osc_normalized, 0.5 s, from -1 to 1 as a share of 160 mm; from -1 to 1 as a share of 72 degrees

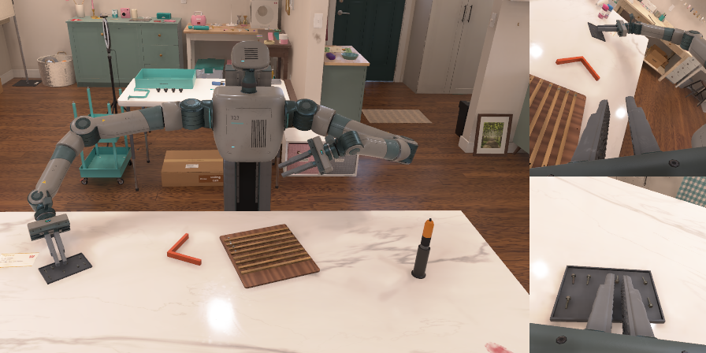R 662 -639 790, 76 45 -47, 51 -86 0, 11. L 449 120 1028, -1 -91 -42, -70 -29 65, 24. Base. Camera 1974 -41 1775, -89 5 -45, 5 100 3

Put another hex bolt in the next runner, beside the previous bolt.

[0.092, 0.057, -0.062, 0.001, 0.001, -0.005, 0.83, 0.000, 0.000, 0.000, 0.000, 0.000, 0.000, 0.62, 0.000, 0.000, 0.000]
